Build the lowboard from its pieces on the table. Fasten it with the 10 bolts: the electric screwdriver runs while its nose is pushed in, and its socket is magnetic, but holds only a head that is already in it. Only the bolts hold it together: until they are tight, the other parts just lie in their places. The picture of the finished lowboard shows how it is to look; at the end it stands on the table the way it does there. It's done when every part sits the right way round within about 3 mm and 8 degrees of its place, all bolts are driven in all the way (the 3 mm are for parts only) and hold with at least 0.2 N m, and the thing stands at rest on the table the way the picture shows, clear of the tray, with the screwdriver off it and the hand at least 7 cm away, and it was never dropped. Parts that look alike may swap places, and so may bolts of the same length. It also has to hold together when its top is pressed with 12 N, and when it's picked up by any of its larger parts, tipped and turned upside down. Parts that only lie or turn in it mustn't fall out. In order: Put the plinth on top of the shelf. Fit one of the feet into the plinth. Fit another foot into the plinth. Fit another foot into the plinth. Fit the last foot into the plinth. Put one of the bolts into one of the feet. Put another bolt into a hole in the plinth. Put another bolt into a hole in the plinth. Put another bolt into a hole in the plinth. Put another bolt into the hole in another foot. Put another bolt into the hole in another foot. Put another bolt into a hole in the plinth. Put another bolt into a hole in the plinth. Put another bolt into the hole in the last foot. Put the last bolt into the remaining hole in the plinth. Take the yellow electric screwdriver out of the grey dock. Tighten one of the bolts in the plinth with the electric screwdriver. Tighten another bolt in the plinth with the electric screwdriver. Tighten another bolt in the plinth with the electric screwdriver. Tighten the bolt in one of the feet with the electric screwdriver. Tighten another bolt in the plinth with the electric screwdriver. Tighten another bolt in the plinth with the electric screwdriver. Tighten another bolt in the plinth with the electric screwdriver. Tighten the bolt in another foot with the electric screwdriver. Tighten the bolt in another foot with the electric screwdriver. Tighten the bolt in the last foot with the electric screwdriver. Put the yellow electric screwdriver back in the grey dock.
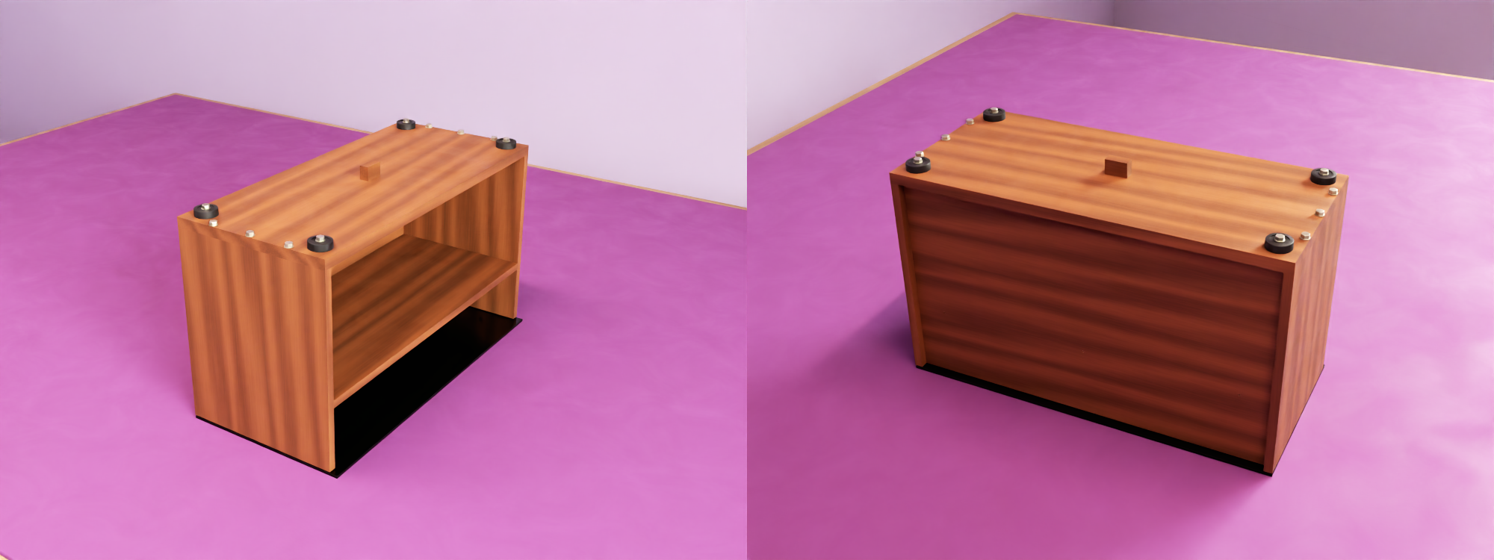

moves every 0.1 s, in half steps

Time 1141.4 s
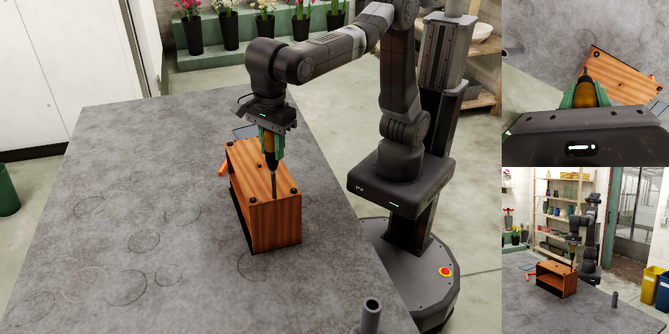C537 R503636450499600500427500568033e578571504

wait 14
R501498502
R503500503
R503502503
R500502503
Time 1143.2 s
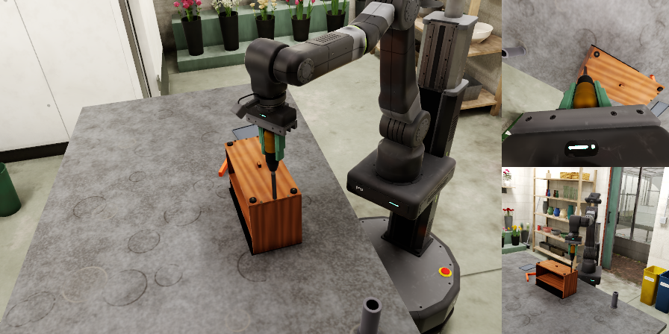C537 R503637450499600500427500568033e578571504

R500502503500502500500
R501502502500506500500
R501502502501512502500
R501502502501520502500
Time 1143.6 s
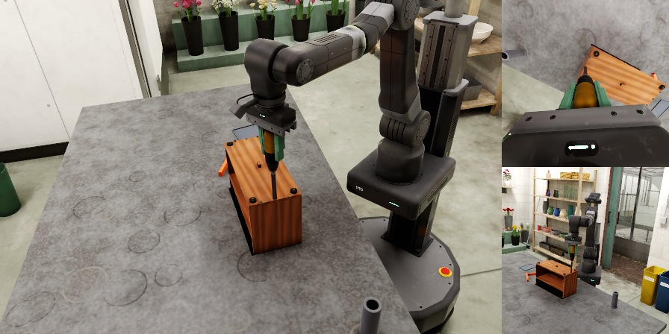C537 R503637450500600500430500571032e578571504

R503502503500528500500
R503502503500534500500
R503502503500538500500
R501500502501540502500
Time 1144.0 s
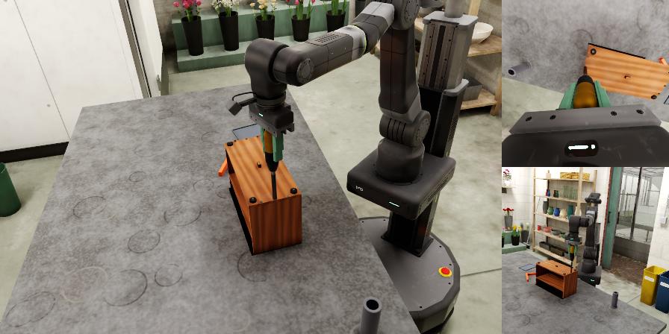C537 R503637451500600499449500586032e578571504

R501498502501538502500
R501498502500538500500
R501498502500538500500
R501498502500538500500
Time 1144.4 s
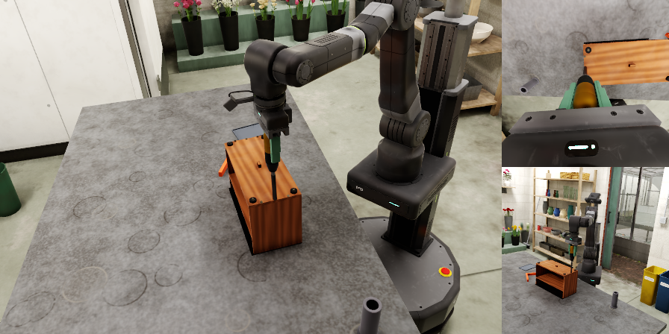C537 R503637450500600499475500597032e578571504

R501498502501538502500
R501498502500538500500
R501498502500536500500
R501498502498536501500
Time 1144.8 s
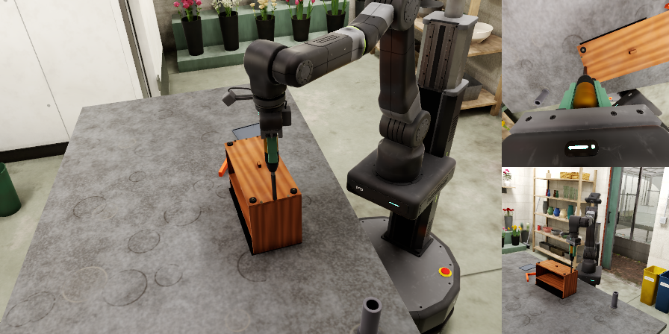C537 R503637450500600500499500600032e578571504

R503498503500538503500
R501498502501538502500
R501498502500530500500
hold
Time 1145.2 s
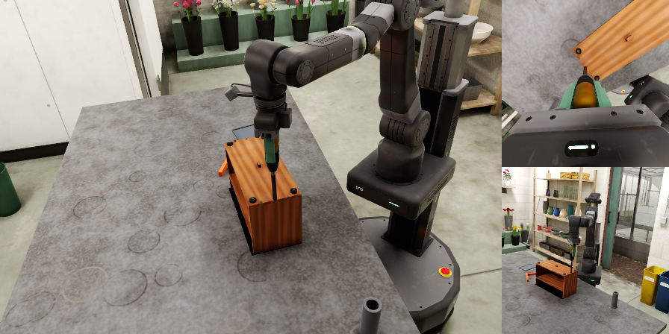C537 R503637450500600500528500596032e578571504

hold
hold
hold
hold
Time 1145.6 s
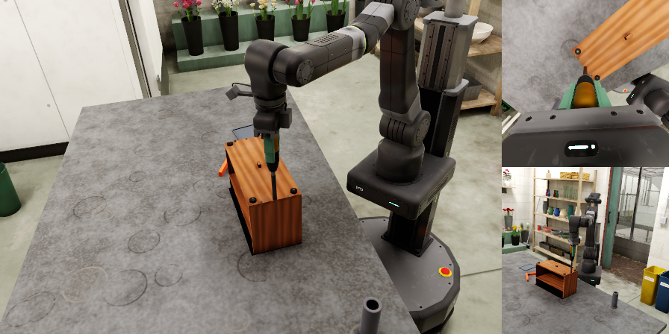C537 R503637450500600499529501596033e578571504

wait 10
R501500502
R501502502
R503504500
R503506500
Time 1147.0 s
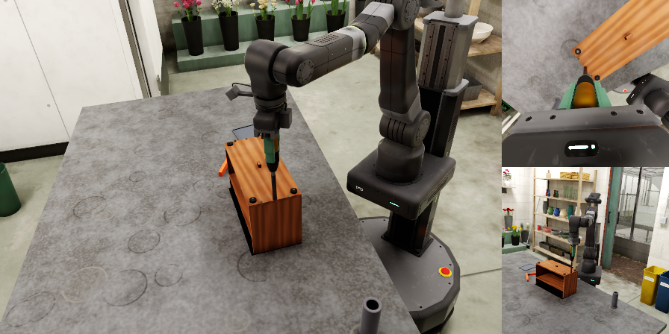C537 R503637450499600499529501596033e578571504

R503508500
R501508502
R501508502
hold
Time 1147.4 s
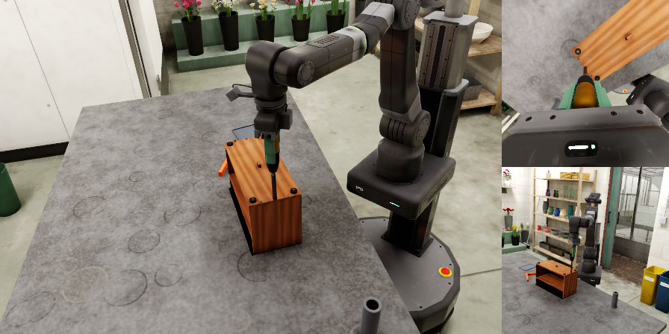C537 R503638450499600499528501596033e578571504

R501508502
hold
R501508502
hold
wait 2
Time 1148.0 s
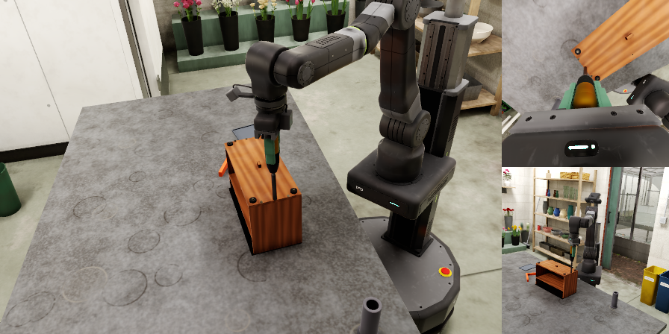C537 R503638451499600499529501596033e578571504

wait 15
R501502502
R501492502
R501484502
R501476502
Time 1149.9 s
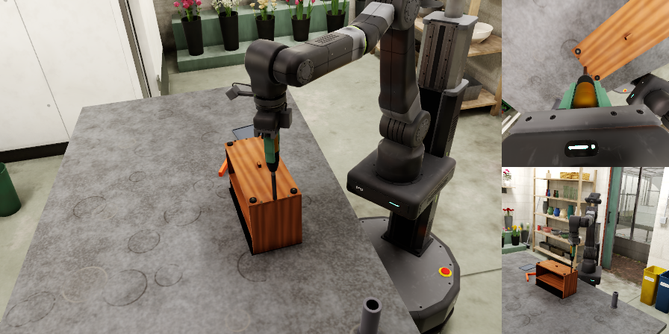C537 R503637450500600499529501596033e578571504

R503472503
R503484503
hold
hold
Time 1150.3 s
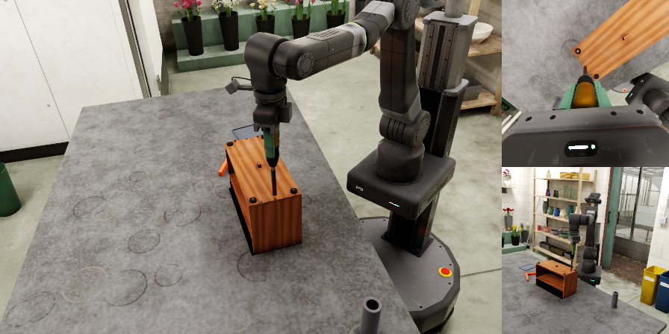C537 R503634451499600499529501596033e578571504

hold
hold
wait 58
R503494497
R510492490500498500500
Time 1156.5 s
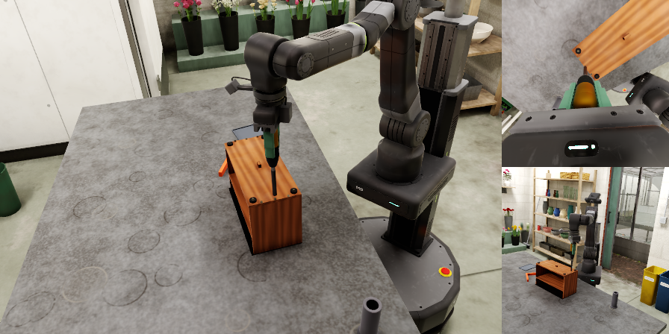C537 R503634450499600499529501596032e578571504

R520486476500494500500
R536480458500488500500
R549478440498484501500
R558480425500482500500
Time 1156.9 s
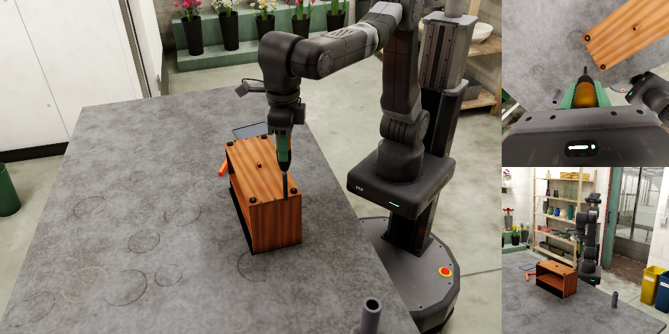C537 R509631442499600499522501598033e580571502

R563486418500480500500
R566498416500480500500
R567504417498480501500
R564506417498480501500
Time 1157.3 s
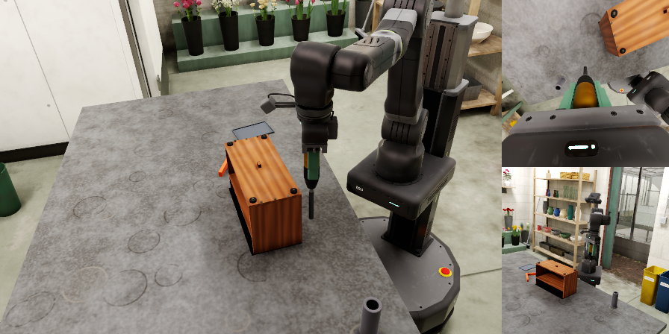C537 R525630421499600499505501600033e583573494

R560510418500480500500
R558516419499480498500
R558522422499480498500
R559526424498480501500
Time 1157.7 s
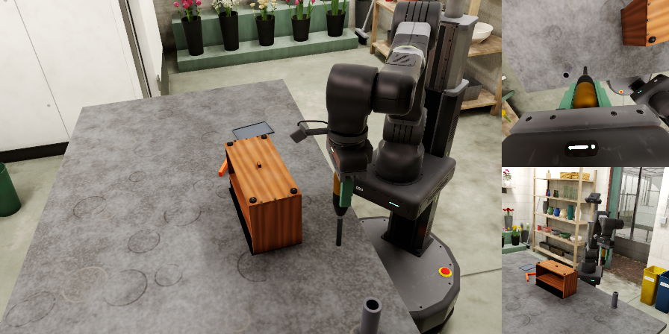C537 R537634404499600499490500600033e586577484

R558534425498480501500
R554544427500478500500
R550550434499480498500
R540554444499484498500
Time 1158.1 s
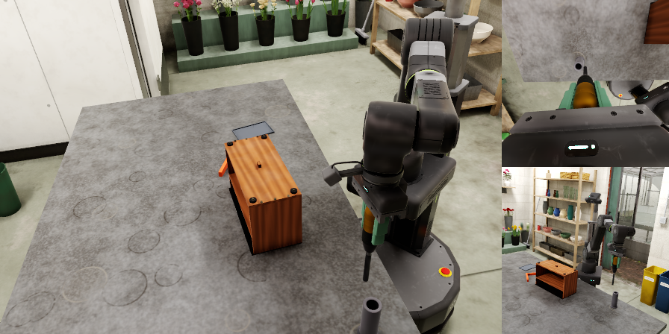C537 R548645388499600499476501597033e589583473

R527546463498488501500
R513534484
R504520499
R498506504499500498500
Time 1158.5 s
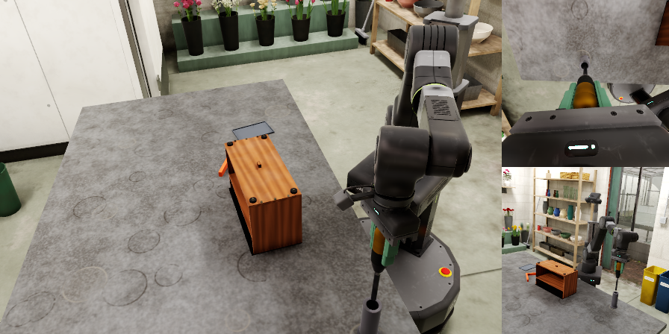C537 R551652384499600499472501596032e590586469

hold
R500496503
hold
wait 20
R500500503
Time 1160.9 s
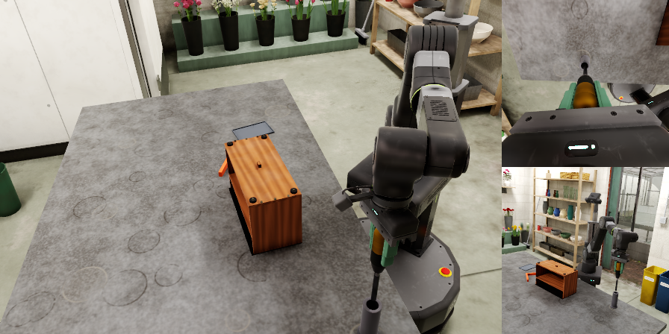C537 R551652384499600499472501596032e590586469

R498508504
R498522504
R500536503
R500546503
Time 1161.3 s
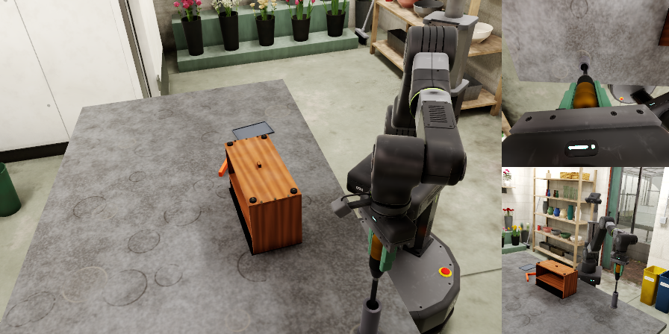C537 R550657385499600499472501596032e589586468

R500550500
R500554500
R500556500
R500556503
